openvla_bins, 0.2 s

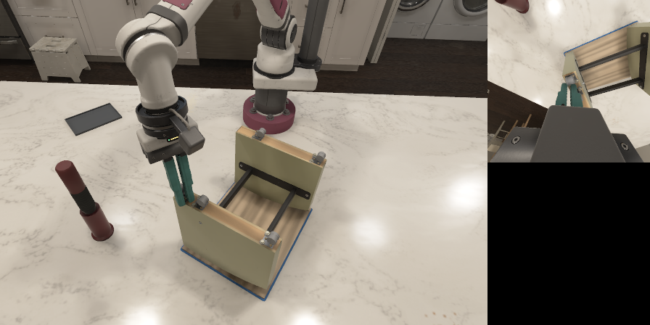R -101 58 508, 7 80 60, 85 -36 38, 6. Camera 610, 4 -69 -72

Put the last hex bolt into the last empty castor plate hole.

128 129 129 128 128 128 0
